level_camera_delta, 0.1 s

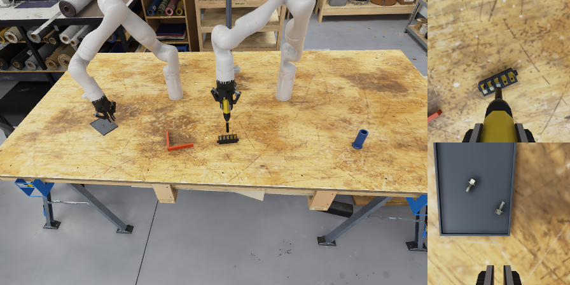R -598 878 1038, 14 99 1, 63 -9 77, 9. L 18 726 914, 2 100 0, 94 -2 -34, 31. Camera 965, -4 73 69, 100 5 0

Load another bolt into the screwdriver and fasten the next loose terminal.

R458507510503534509501 L500499500500500500490
